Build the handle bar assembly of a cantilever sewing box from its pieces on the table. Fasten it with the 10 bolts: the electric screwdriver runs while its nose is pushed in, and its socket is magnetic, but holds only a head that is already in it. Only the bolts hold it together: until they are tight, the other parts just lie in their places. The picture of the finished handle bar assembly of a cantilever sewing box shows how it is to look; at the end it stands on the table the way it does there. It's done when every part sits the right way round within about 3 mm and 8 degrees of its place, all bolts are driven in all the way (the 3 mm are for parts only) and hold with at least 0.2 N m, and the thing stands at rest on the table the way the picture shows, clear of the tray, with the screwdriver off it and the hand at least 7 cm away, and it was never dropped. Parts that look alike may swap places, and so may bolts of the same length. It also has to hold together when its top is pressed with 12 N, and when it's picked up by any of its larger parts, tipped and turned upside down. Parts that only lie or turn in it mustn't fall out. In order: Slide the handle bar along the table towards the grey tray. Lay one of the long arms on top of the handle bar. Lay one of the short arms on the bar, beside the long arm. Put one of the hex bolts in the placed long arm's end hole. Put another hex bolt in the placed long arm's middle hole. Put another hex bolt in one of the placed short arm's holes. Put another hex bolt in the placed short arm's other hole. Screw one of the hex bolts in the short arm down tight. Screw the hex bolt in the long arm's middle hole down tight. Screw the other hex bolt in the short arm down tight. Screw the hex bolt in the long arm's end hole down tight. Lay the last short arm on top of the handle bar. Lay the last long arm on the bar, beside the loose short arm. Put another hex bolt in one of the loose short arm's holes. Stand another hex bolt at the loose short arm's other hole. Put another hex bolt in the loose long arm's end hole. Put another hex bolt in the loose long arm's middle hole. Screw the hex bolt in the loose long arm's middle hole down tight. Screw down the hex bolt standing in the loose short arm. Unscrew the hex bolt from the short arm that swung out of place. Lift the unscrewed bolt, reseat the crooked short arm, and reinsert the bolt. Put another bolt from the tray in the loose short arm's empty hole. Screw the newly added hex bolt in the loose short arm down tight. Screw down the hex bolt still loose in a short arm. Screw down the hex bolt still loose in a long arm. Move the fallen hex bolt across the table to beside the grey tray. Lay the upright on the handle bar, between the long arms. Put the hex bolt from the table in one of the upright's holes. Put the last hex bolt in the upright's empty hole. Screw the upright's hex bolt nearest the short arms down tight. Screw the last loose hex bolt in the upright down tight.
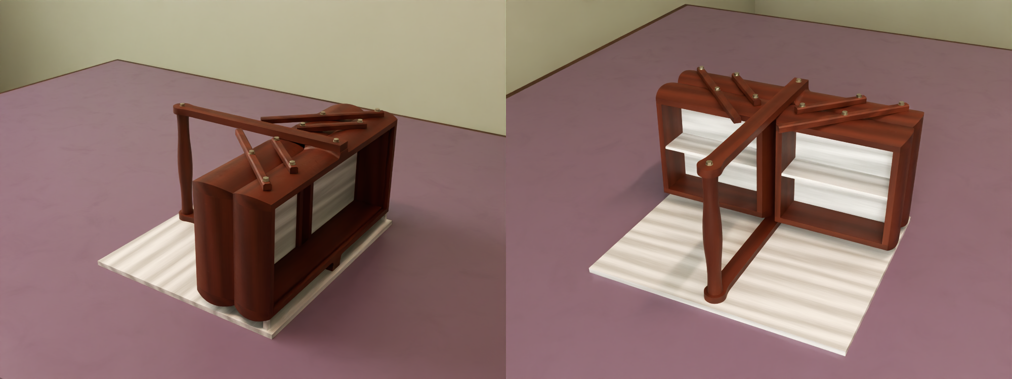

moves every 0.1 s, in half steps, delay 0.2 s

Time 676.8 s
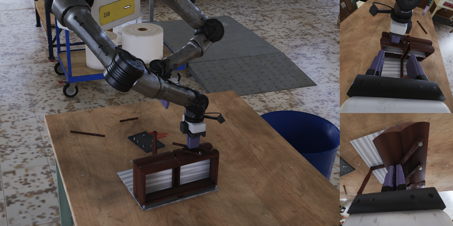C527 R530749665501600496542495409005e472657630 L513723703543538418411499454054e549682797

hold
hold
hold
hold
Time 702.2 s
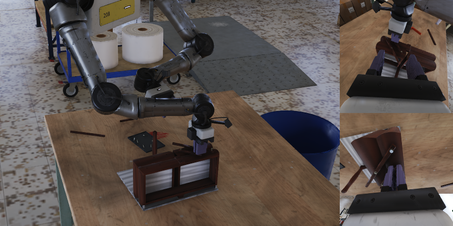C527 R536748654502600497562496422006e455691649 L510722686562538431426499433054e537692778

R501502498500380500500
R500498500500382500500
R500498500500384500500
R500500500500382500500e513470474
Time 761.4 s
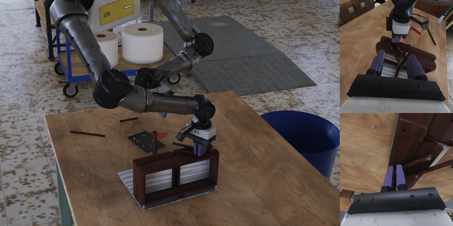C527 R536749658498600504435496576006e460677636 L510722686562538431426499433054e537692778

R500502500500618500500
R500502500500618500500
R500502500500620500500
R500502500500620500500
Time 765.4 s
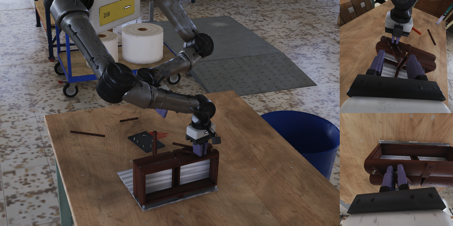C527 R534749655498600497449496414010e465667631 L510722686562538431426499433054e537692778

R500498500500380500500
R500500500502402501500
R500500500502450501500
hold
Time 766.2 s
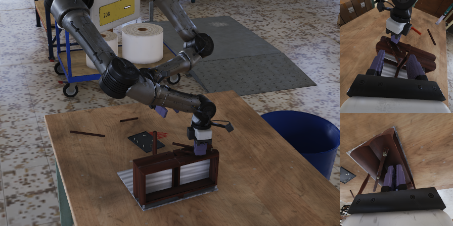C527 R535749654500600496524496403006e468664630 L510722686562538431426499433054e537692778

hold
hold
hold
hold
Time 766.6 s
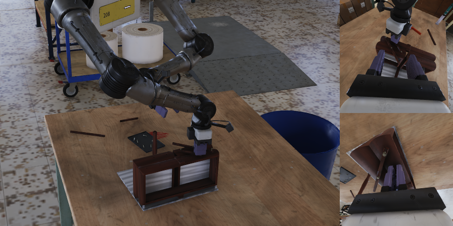C527 R535749654500600496524496403006e468664630 L510722686562538431426499433054e537692778

hold
R500500500500526500500
R500500500500574500500e496506502
R500500500500608500500
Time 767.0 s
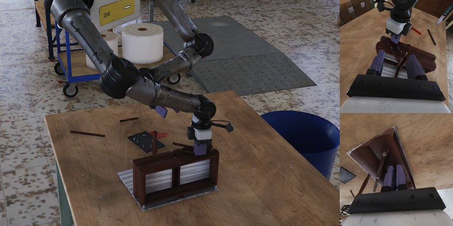C527 R535749654500600496516496401006e467664631 L510722686562538431426499433054e537692778

R500500500500618500500
R500500500500618500500
R500502500500618500500
R500502500500618500500
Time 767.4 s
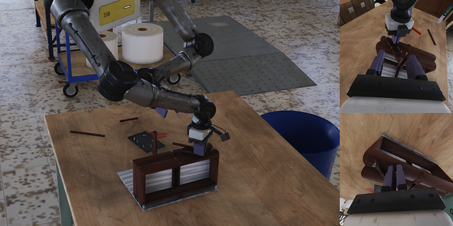C527 R534749655497600498437496422006e465668631 L510722686562538431426499433054e537692778

R500502500500618500500e492516506
R500500500499620502500
R500500500499620502500
R500500500500618500500
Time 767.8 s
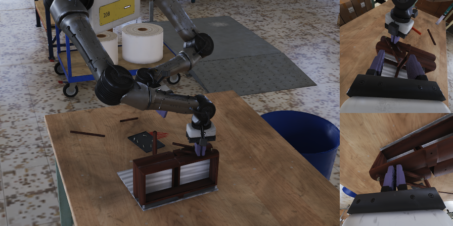C527 R534749657496600501400496500006e463672633 L510722686562538431426499433054e537692778

R500502500500618500500
R500502500500620500500
R497502500500618500500
R497502500500618500500e488522514
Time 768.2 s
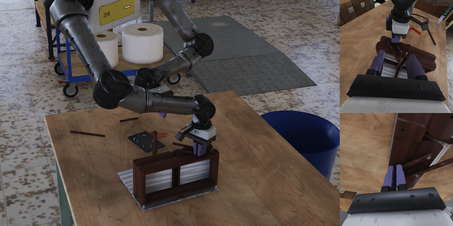C527 R536749658499600504447496585006e460678636 L510722686562538431426499433054e537692778

R499500502500620500500
R500500500500620500500
R500500500500618500500
R500500500500618500500
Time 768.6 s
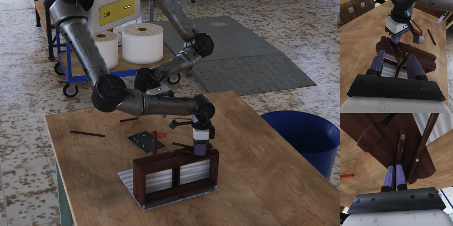C527 R537749657502600504522495597006e457683640 L510722686562538431426499433054e537692778

R500500500500618500500e493522523
R500500500500620500500
R498502499500620500500
R498500499500618500500
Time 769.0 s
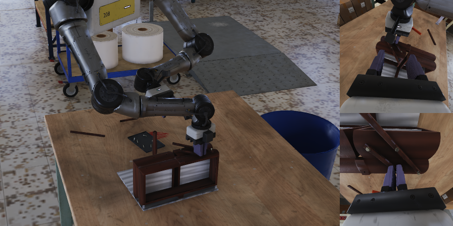C527 R538749655504600501594496533006e456688646 L510722686562538431426499433054e537692778

R498500499500618500500e493524532
R498500499500618500500
R497500500500618500500
R499500502500620500500e497520540
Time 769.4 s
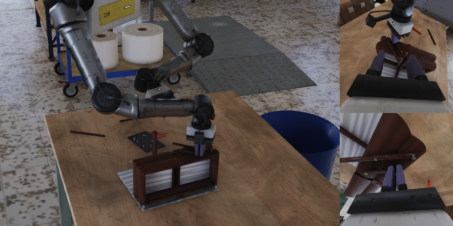C527 R537749654504600498585496447006e454694653 L510722686562538431426499433054e537692778

R499500502500620500500
R499500502500566500514
R499500502500470500504
R499500502500402500500
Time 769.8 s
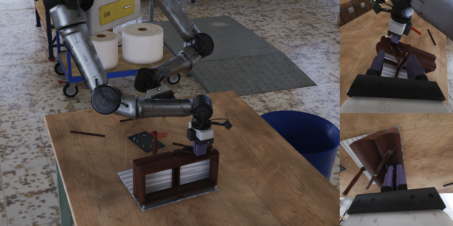C527 R536749654502600496540496409006e454698661 L510722686562538431426499433054e537692778

R497500500500380500500e501478453
R498500499500380500500
R500500497500380500500
R502500501500380500500
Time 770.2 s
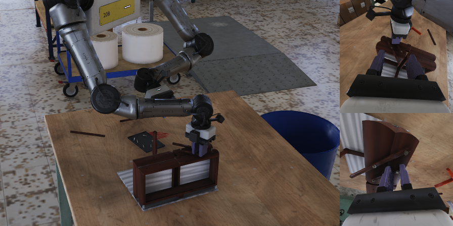C527 R537749654504600498592495461010e454694653 L510722686562538431426499433054e537692778

R502500501500382500500e509472463
R500500500500382500500
R500500497500380500500
R500500500502380501500
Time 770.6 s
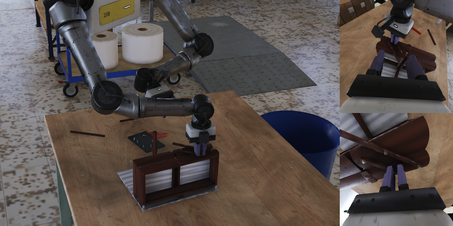C527 R538749656504600502582495558010e455688645 L510722686562538431426499433054e537692778

R500500500500382500500
R503500500500382500500e513470474
R500498500500380500500
R501498498500380500500
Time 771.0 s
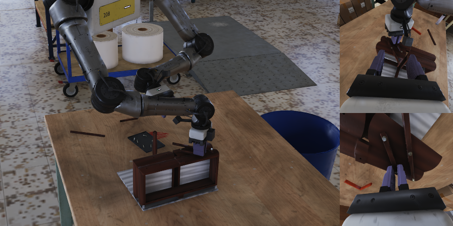C527 R537749657502600504517496598011e458682639 L510722686562538431426499433054e537692778

R500500500500382500500
R500500500500382500500
R500500500500382500500
R500500500500380500500
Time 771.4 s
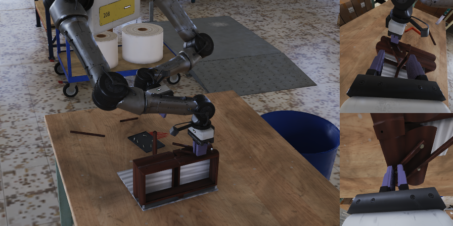C527 R535749658498600504434496575010e460677636 L510722686562538431426499433054e537692778

R500500500500380500500e515472486
R500500500500382500500
R501500498500382500500
R500500500500380500500
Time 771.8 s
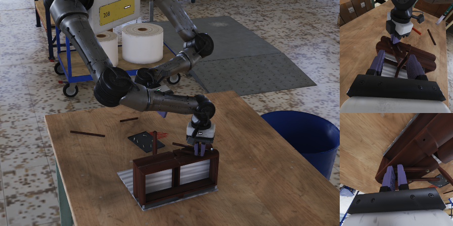C527 R534749657496600501400496495010e463672633 L510722686562538431426499433054e537692778

R499500502500382500500
R499500502500382500500
R502500501500380500500e517476493
R502500501500380500490
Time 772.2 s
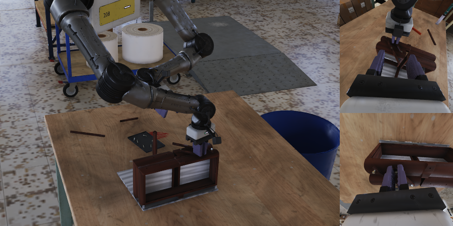C527 R534749655498600497451496413010e465668631 L510722686562538431426499433054e537692778

R501498498500382500500
R500498500500408500500
R500500500500456500500
R499502502500488500500
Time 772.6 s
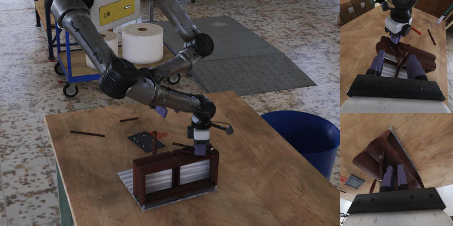C527 R535748654501600496522496403005e468664630 L510722686562538431426499433054e537692778

hold
hold
hold
hold
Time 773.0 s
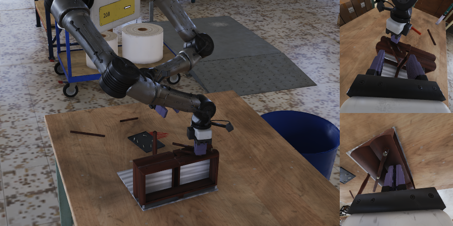C527 R535749654501600496524496403004e468663630 L510722686562538431426499433054e537692778

hold
hold
hold
hold
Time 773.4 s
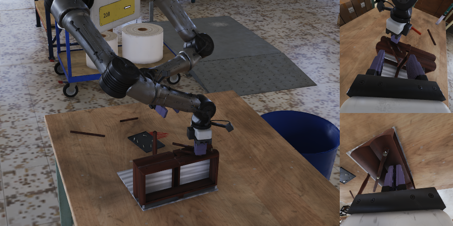C527 R535749654501600496524496403004e468663630 L510722686562538431426499433054e537692778

R499502502502506501500
R499502502502546501500
R499504502500590500500
R500504503500614500500e492514506
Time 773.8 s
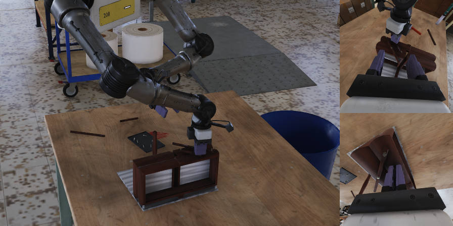C527 R535749654499600496501496400004e467664630 L510722686562538431426499433054e537692778

R500504503500620500500
R500504503500620500500
R500504503500618500500
R500504503500618500500
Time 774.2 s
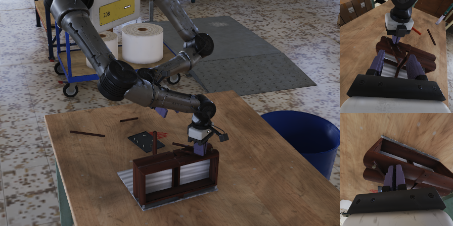C527 R534749655497600497430496428004e465668631 L510722686562538431426499433054e537692778

R500504503501620498500
R500502503501620498500e489520509
R500502503503620500500
R500502503500620500500
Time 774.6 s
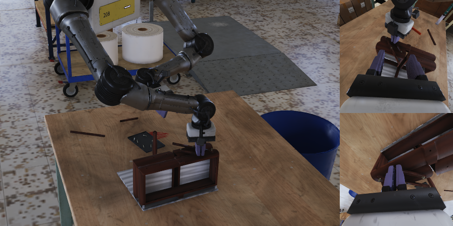C527 R534749657496600501400496509004e462672633 L510722686562538431426499433054e537692778

R502502504500622500500
R500502503501620498500
R500502503501620498500e491522513
R500502503500620500500
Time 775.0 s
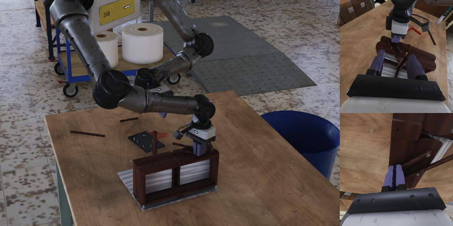C527 R536749658499600504454496589004e460678636 L510722686562538431426499433054e537691778

R502502504501620498500
R503502503501620498500
R502502501501620498500
R502502501501620498500e490526523
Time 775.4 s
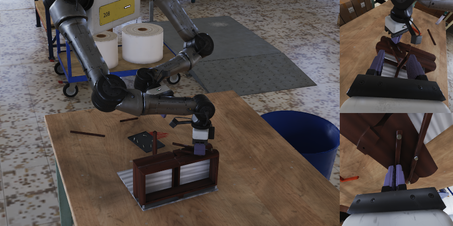C527 R537749657502600503530496595004e458683640 L510722686562538431426499433054e537692778

R502502501500620500500
R502502501498620499500
R500504503498620499500
R502502501500620500500e492524530
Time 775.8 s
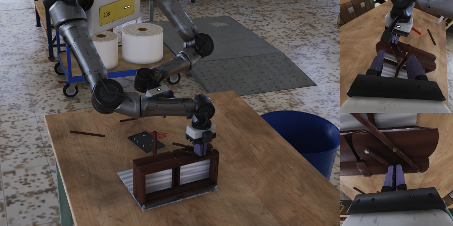C527 R538749655504600500597496525005e456689646 L510722686562538431426499433054e537692778

R500502500500620500500
R500502500500620500500
R500502500500620500500
R500502500500622500500e497520540
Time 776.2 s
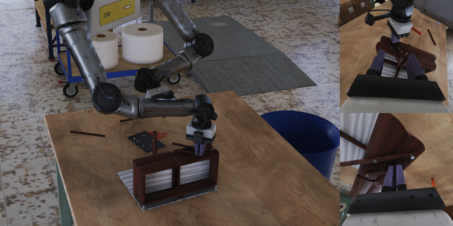C527 R537749654503600498587496450005e454694654 L510722686562538431426499433054e537692778

R500502500500610500514
R498502499500530500505e498508520
R500500500500438500500
R500500500500392500500
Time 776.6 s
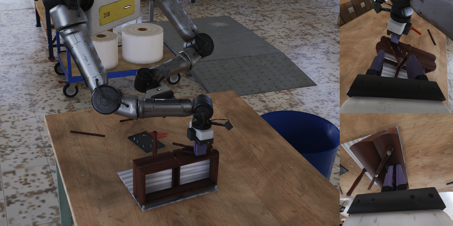C527 R536749654501600497548496412005e454697661 L510722686562538431426499433054e537692778

R500500500500382500500
R498500499500380500500e501476453
R501500498500380500500
R500500497500380500500
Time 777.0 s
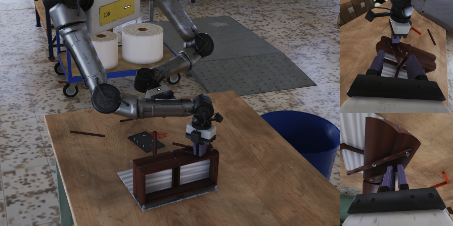C527 R537749655504600498598496481010e455693652 L510722686562538431426499433054e537692778

R500500500501380498500
R499500502502380501500
R500500497500382500500e512470468
R501500498500382500500
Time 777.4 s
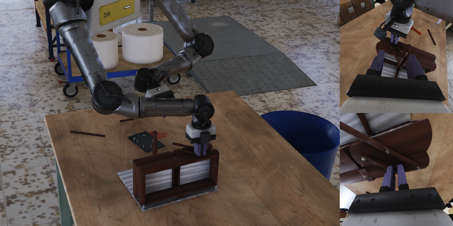C527 R538749656504600502576496565010e456688645 L510722686562538431426499433054e537692778

R498500499500382500500
R499500502502380501500
R501498498500380500500
R501500498500380500500
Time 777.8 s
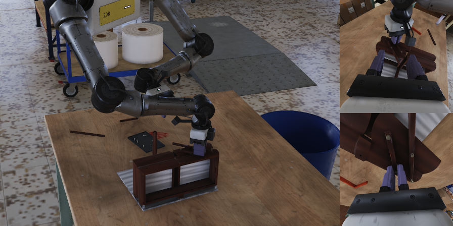C527 R537749658501600504508496600010e458682640 L510722686562538431426499433054e537692778

R502500501500382500500e514472481
R499500502500382500500
R498500499500382500500
R500500500500380500500
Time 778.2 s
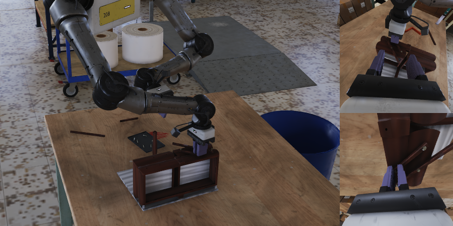C527 R535749658498600503420496560010e460677635 L510722686562538431426499433054e537692778

R502500501500380500500
R500500500500380500500
R498500499500380500500
R500500497500382500500e515474489
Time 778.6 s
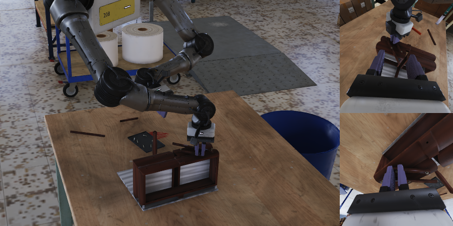C527 R534749657496600500403496474010e463672633 L510722686562538431426499433054e537692778

R500500500500382500500
R500500500500380500500
R500498500500380500490
R500498500500380500500
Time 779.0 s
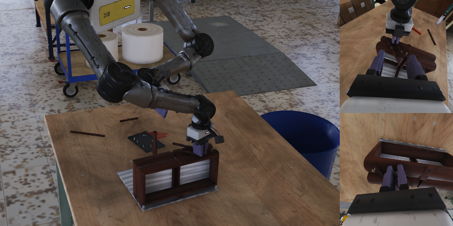C527 R534749655498600497450496414010e465667631 L510722686562538431426499433054e537692778

R500498500500386500500
R500500500500426500500
R500500503500472500500
hold
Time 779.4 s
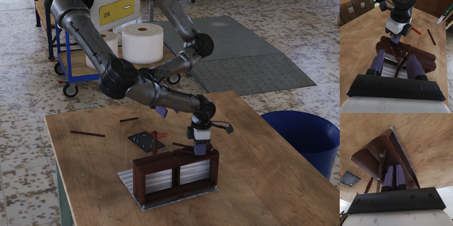C527 R535749654501600496523496403005e467664630 L510722686562538431426499433054e537692778

hold
hold
hold
hold
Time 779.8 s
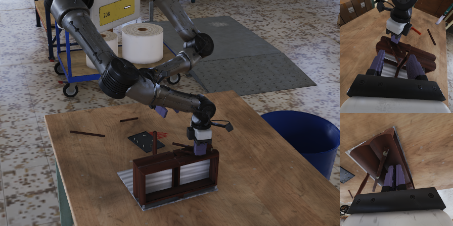C527 R535749654501600496526496403004e467664630 L510722686562538431426499433054e537692778

hold
hold
hold
hold
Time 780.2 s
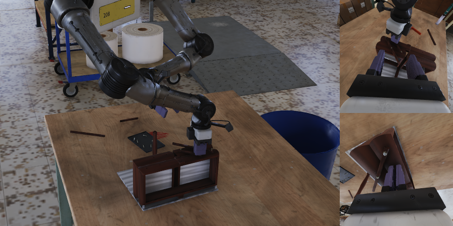C527 R535749654501600496526496403004e467664630 L510722686562538431426499433054e537692778

hold
hold
hold
hold
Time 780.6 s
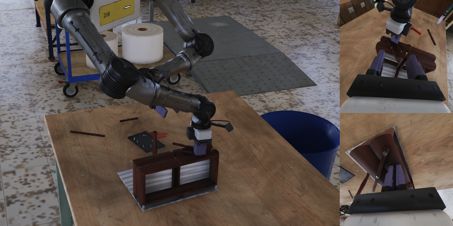C527 R535749654501600496526496403004e467664630 L510722686562538431426499433054e537692778

hold
hold
L501502498500498500500
R500504503 L508516475501488498500
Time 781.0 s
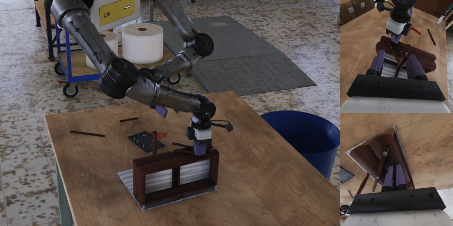C527 R535749654501600496526496403004e467664630 L510722686562538431426499433054e537692778

R497508503 L517530451501476498500
R496512502 L519536439500470500500
R495518503 L519538442500470500500
R492522503 L513532452500472500500
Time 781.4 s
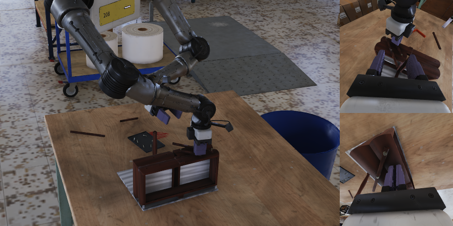C527 R535749654501600496526496403004e467664630 L513729675574537444439500421054e530695769

R492526503500502500500 L509524463500476500500
R492528503502516501500e499510507 L504516477500482500500
R490532505502534501500 L502510489500488500500
R490532505500560500500 L500504497
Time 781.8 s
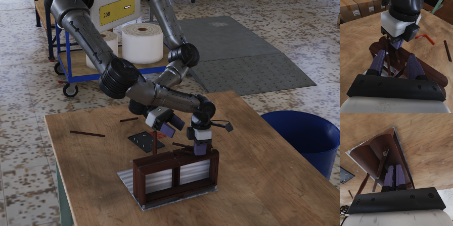C527 R535749654501600496518496402004e467664630 L515733667582537456453499412054e520697758

R489532504500578500500
R489532504502576501500
R489530504502562501500
R489530504499544502500
